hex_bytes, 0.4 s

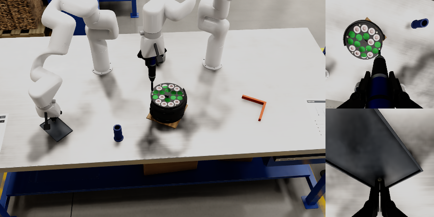R -530 1305 1074, -2 97 26, -100 0 -7, 2. L -30 995 1149, -1 100 0, -94 -1 -34, 34. Camera 1337, 1 75 66, 100 -2 0

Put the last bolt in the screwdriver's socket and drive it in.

7F28017CF800800800FFF7CA8357EB800800800FFF
